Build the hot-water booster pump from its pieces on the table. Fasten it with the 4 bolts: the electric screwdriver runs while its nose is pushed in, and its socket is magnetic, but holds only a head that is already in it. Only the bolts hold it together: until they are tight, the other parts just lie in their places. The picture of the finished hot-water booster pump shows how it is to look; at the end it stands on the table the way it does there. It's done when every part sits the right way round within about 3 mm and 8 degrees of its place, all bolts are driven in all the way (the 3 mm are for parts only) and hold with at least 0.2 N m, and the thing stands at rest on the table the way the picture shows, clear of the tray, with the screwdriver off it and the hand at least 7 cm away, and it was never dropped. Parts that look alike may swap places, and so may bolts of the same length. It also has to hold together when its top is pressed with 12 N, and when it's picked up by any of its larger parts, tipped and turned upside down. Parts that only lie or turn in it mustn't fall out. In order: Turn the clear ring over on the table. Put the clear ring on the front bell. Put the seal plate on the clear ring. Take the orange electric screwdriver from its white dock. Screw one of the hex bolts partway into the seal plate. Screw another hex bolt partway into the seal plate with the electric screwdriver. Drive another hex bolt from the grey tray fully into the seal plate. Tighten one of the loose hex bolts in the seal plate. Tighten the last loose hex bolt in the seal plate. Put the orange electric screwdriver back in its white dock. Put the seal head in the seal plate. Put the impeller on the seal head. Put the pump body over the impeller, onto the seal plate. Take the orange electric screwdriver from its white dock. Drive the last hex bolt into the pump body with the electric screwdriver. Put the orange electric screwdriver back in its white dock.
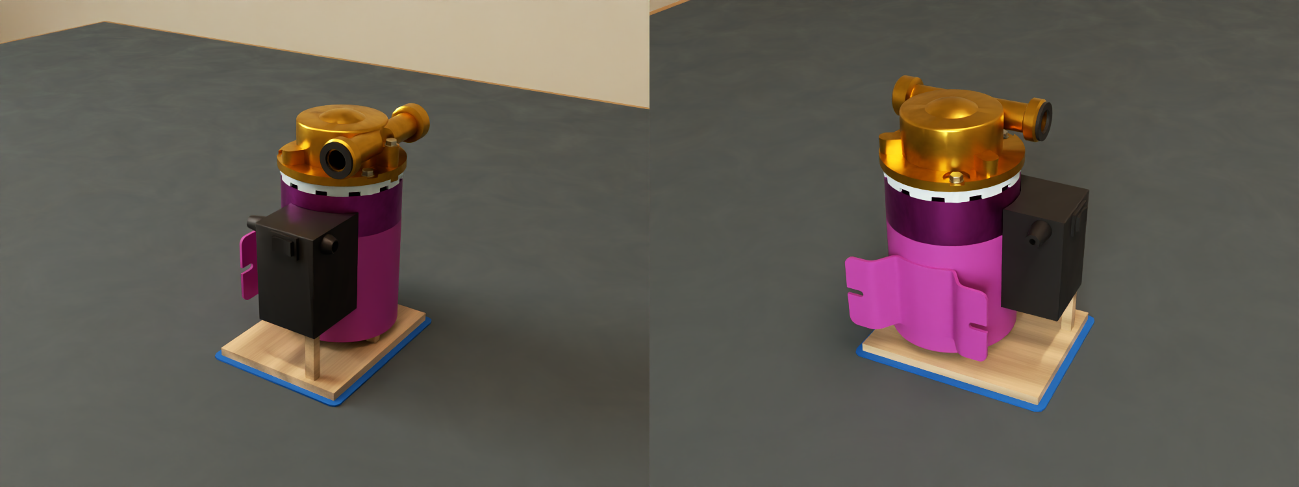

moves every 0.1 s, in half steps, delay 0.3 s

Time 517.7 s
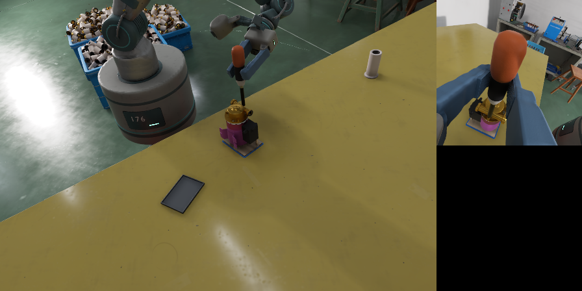C545 R491633452444534424420501560028e461544514

hold
hold
hold
R499504502
hold
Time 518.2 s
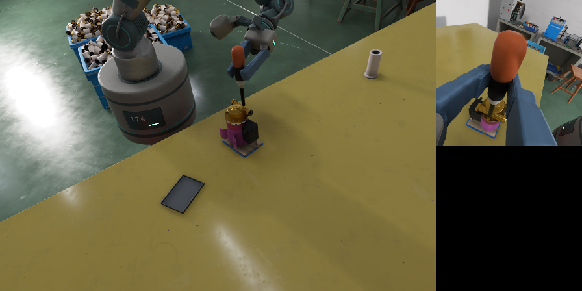C545 R491633452444534424420501560028e461544514

hold
R497504501
hold
R499504502
hold
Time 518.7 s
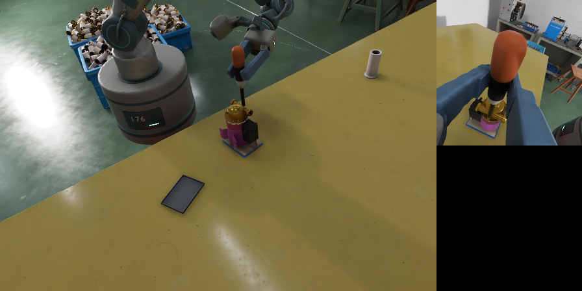C545 R491633452444534424420501560028e461544514

R499504502
R497504501
hold
R499504502
hold
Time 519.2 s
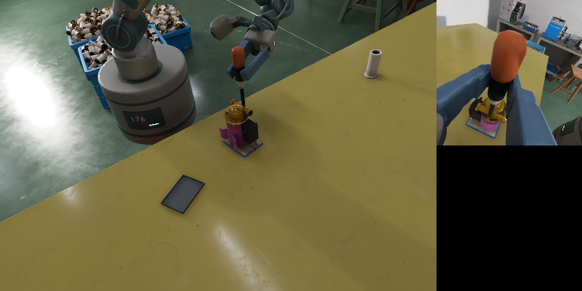C545 R491634452444534424420501560028e462544514

R499506502
hold
hold
hold
hold
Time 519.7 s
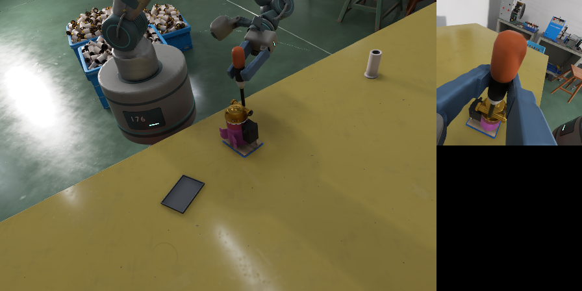C545 R491634452444534424420501560028e462545514

hold
hold
hold
R497504501
hold
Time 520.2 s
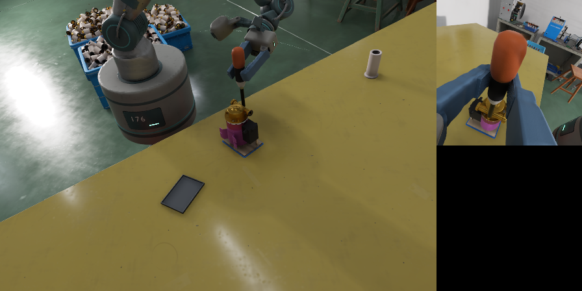C545 R491634452444534424420501560028e462545514

hold
R499504502
R499506502
hold
R497504501
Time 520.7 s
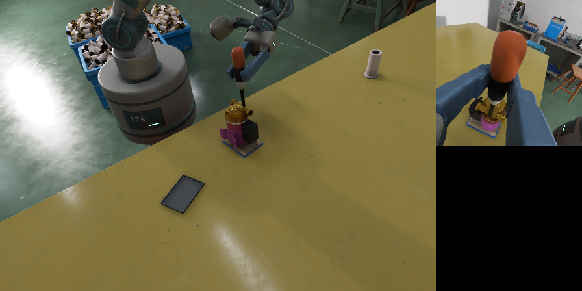C545 R490634452444534424420501560028e462545514

hold
hold
hold
hold
R497506501
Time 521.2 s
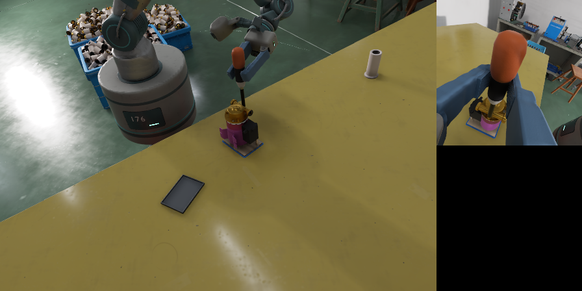C545 R491634452444534424420501560028e462545514

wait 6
R499504502
R499502502
R500498500
R497496501
R497496501
hold
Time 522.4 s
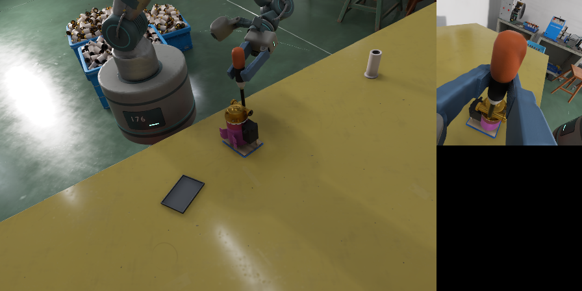C545 R491634452444534424420501560028e462545514

hold
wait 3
R499502502
hold
R498504504
hold
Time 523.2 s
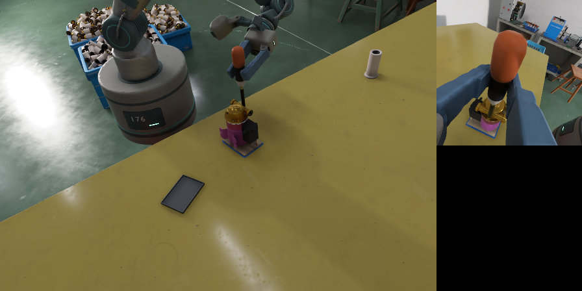C545 R491634451444534424420501560028e461544514

R499504502
hold
hold
R497504501
hold
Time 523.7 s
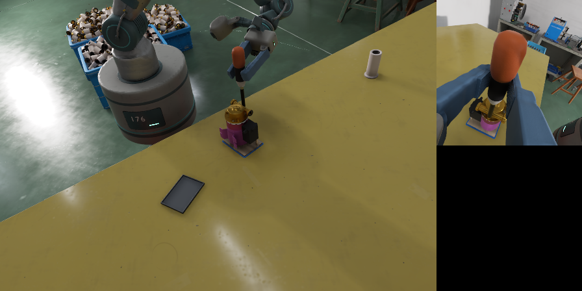C545 R491634452445534424419501559028e462544514

R499504502
R499504502
hold
R497504501
hold
R499504502
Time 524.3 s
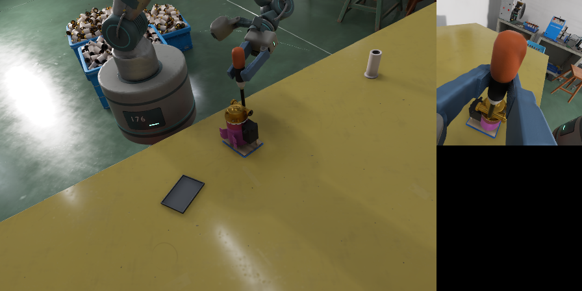C545 R491634452444534424420501560028e462545514

hold
hold
hold
R497504501
hold
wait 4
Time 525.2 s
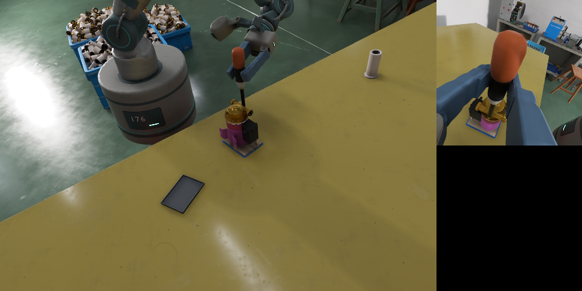C545 R491634452444534424420501560028e462545514

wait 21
R499502502
R499494502
R499482502
R497470501
R496460503
R496460503
R498464504
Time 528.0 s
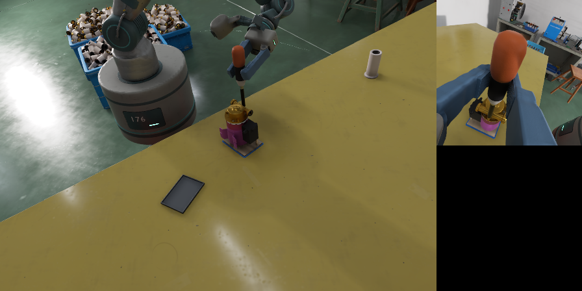C545 R491632451444534425420500560028e461544514

R499478502
hold
R497496501
hold
hold
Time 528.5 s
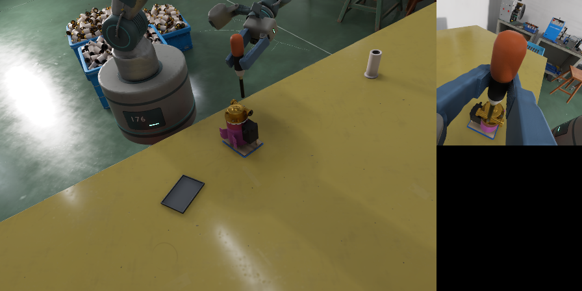C545 R491625452444535425420501560028e456541515

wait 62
R494496504
R481496506
R465498507
R456504507498500499500
R456512507
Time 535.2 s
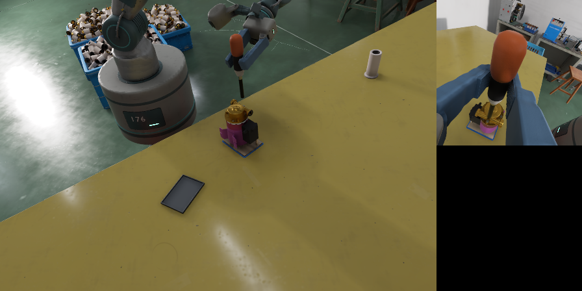C545 R490625452444535424420501560028e456540515

R465516507498502499500
R477514506496502498500
R488506505
R494500504
hold
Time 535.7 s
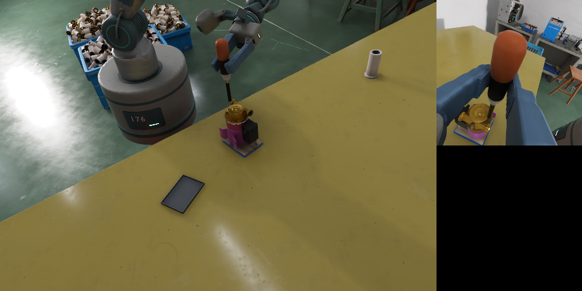C545 R480628453444534424420502560028e452538516

hold
R499496502
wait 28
R498500504
R498502504
R499504502
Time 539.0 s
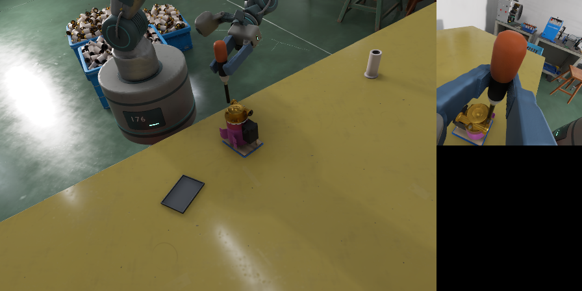C545 R479629453444533424420503560028e452538516

R499506502
R498506504
R498506504
R496506503
R497506501
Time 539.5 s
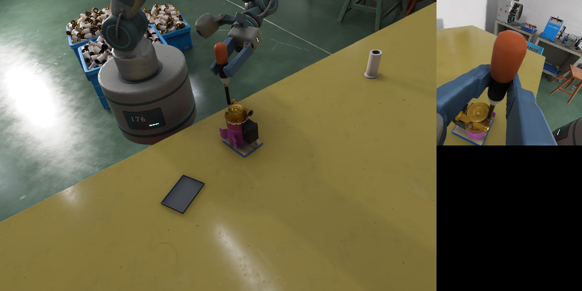C545 R479631453444533424420503560028e453539516

R497504501
R499504502
R499506502
R499506502
R499504502
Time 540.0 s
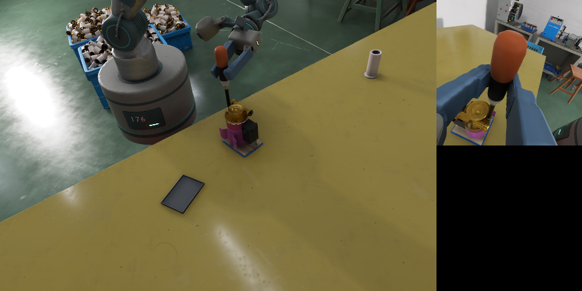C545 R479633453444533424420503560028e455540515

R498502504
R498500504
R499500502
R497500501
R497500501
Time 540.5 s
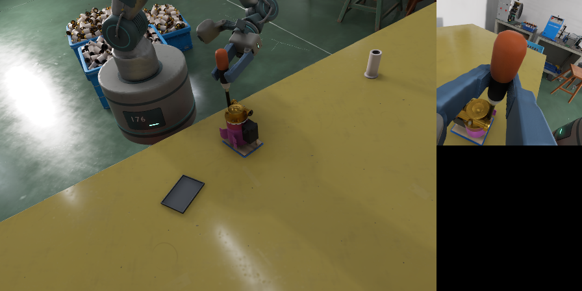C545 R479635453444533424420503560028e456541515

hold
R499500502
hold
R499496502
hold
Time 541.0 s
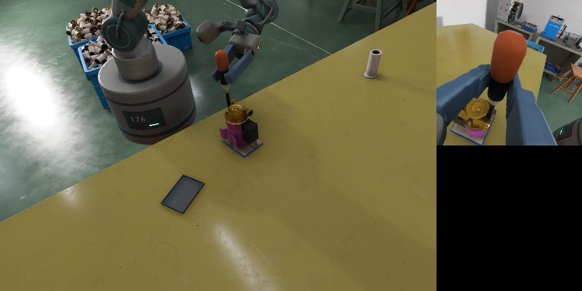C545 R479636453444533424420503560028e457541515

hold
hold
hold
hold
hold
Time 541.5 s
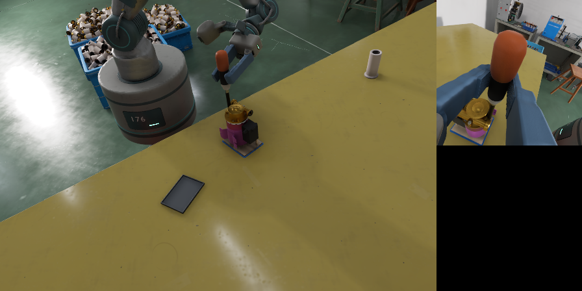C545 R480636453444533424420503560028e457541515

R498498504
R496502503
R496504503
R497506501
hold
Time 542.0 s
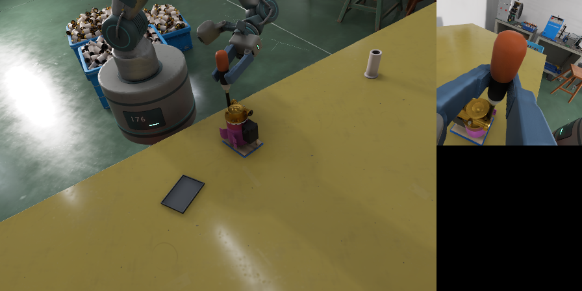C545 R479636453444533424420503560028e457541515

R497504501
R497504501
R498504504500500500500
hold
R496504503
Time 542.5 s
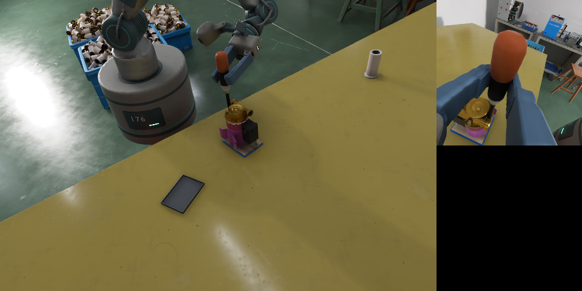C545 R479637453444533424420503560028e457541515

R497506501
hold
hold
R497506501
hold
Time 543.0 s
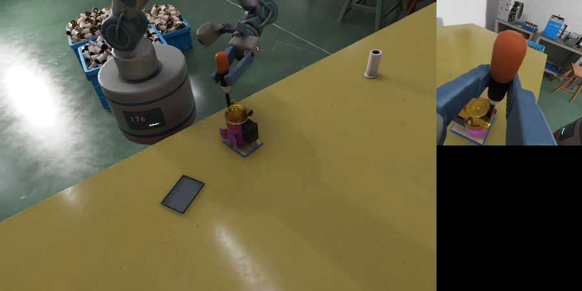C545 R479638453444533424420504560028e458542515

hold
hold
hold
hold
R497508501
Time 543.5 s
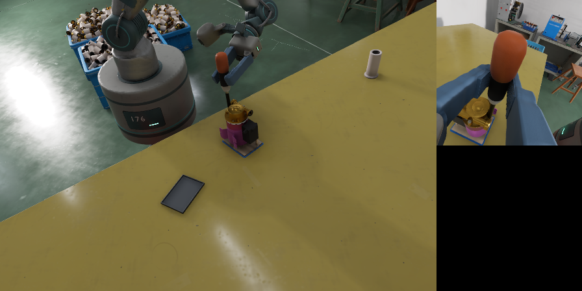C545 R479638453444533424420504560028e458542515

hold
R497506501
hold
hold
R497508501
hold
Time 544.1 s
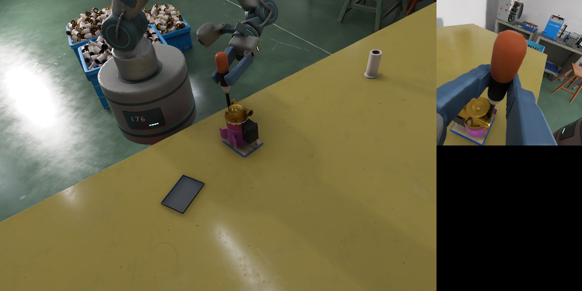C545 R479638453444533424420504560028e458542515

hold
hold
hold
R497506501
hold
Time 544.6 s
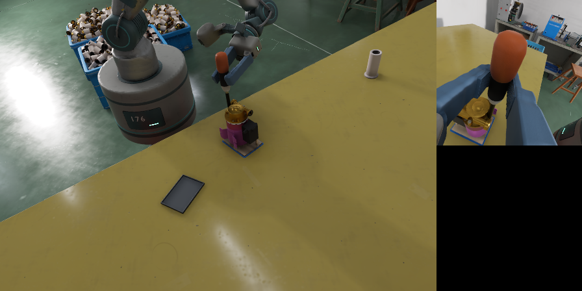C545 R479638453444533424420504560028e458542515

hold
R497500501
R497490501
R496478503
R495470504
R495464504
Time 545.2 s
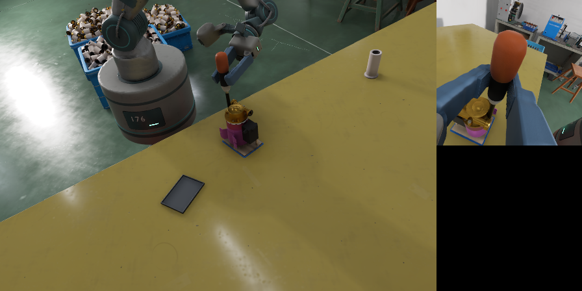C545 R479638453444533424420504560028e458542515

R495466504
R498474504
hold
hold
hold
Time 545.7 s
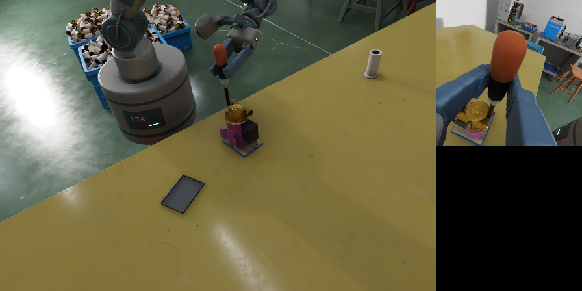C545 R479631453444534424420503560028e453538516

hold
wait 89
R498494499
R499484488
R503476477502500501500
R505482464504500500500
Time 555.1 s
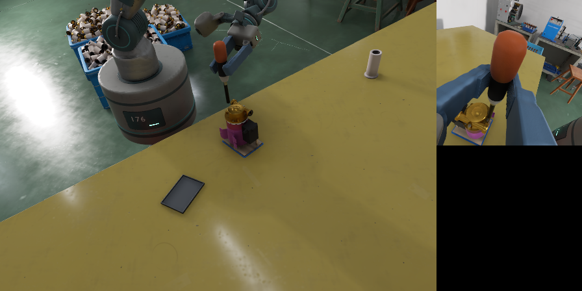C545 R479630453444533424420503560028e452538516

R506490458504500500500
R507496456504498500500
R508500459504498500500
R505506469
R503508481
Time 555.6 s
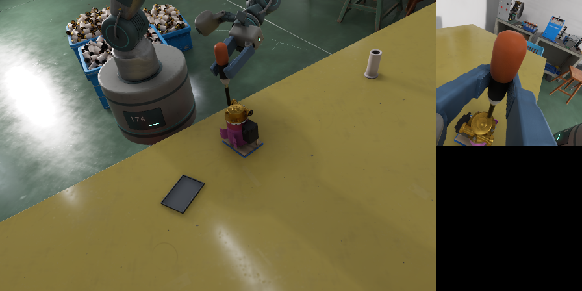C545 R480627445444536425420500560028e451538513

R501504494
hold
hold
hold
hold
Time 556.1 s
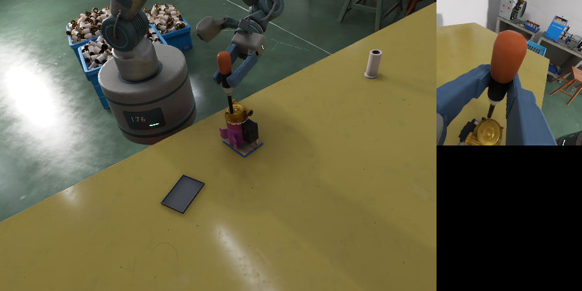C545 R482628438444537426420499560028e453540509

R497496501
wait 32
R498500504
R499504502
R501506503
R499506502
R498506504
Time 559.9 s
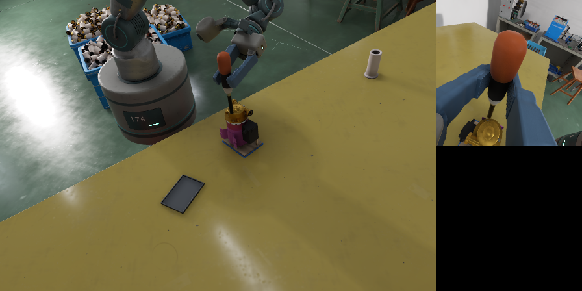C545 R482629438444537426420499560028e453540509

R496506503
R499506502
R499506502
R499506502
R496506503
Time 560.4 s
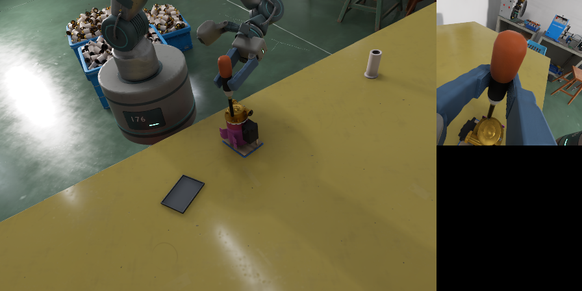C545 R482632438444537425420499560028e454541508

R496504503
R499504502
R499504502
R498502504
R498500504
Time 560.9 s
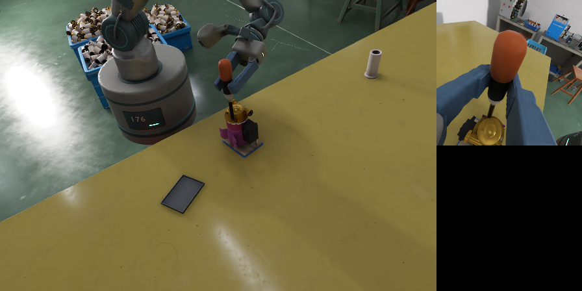C545 R482634438444537425420499560028e456542508

R500500504
R499500502
R499500502
R498500504
R498500504
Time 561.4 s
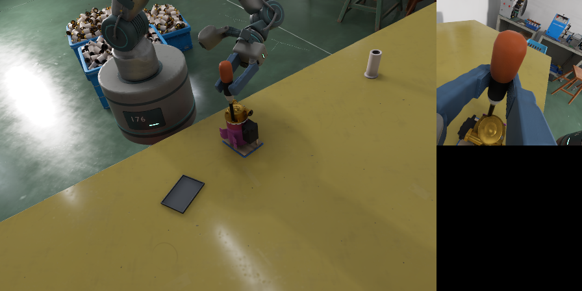C545 R482635438444537425420499560028e457542508

hold
R497500501
R499500502
R499496502
hold
hold
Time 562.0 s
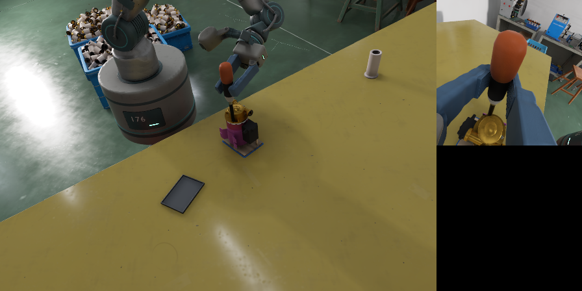C545 R482636438444537426420499560028e457543508

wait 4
R498500504
R498504504
R499506502
R499506502
R499506502
hold
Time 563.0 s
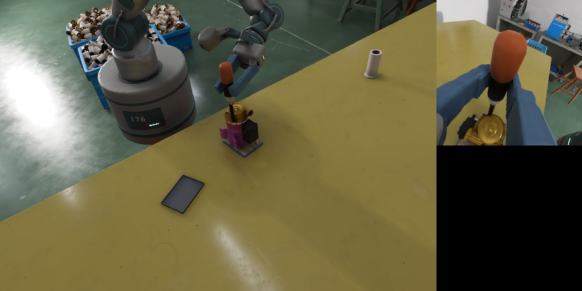C545 R482636438444536425420499560028e458543508

R497504501
R497506501
hold
hold
R499506502
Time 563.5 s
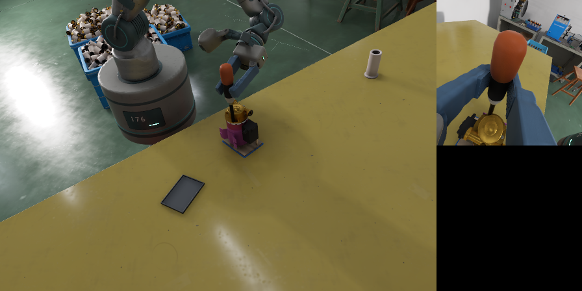C545 R482637438445536425419499559028e458543507

hold
hold
R497508501
hold
hold
